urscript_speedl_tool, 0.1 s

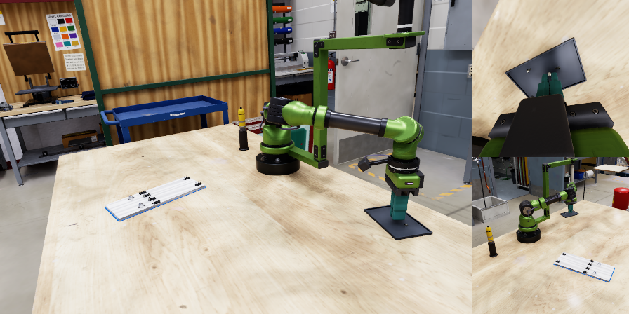R 380 444 730, 0 100 1, -13 1 -99, 6. Camera 473, -3 33 94, 100 8 0

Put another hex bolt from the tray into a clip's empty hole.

speedl(in_tool([-0.017, -0.033, 0.001, 0.04, -0.16, 1.79]), a=5)
rq_move(245)
